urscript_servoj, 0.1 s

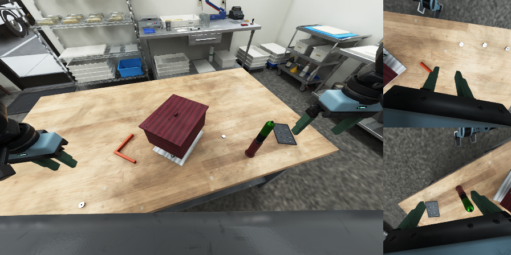R joints 130 74 -93 119 -79 100 -135, 399 -369 1062, 0 0 -100, 0 100 0, 110. L joints 126 87 -101 132 92 -91 -125, 338 385 983, 0 0 -100, -16 99 0, 39. Torso joints 443. Base. Camera 170 -1 1351, 64 -1 -77, -1 -100 0
servoj([2.2658, 1.2941, -1.6239, 2.0727, -1.3798, 1.7389, -2.3478]) # right
rq_move(0) # right
servoj([2.1928, 1.5124, -1.7631, 2.3028, 1.6077, -1.5891, -2.1871]) # left
rq_move(165) # left
set_torso([0.443])
set_base([0.000, 0.000, 0.0000])

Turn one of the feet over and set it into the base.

servoj([2.2653, 1.2929, -1.6243, 2.0714, -1.3800, 1.7399, -2.3491]) # right
servoj([2.1538, 1.6692, -1.7658, 2.3226, 1.5527, -1.5819, -2.2475]) # left
rq_move(172) # left
set_base([0.000, 0.000, 0.0001])
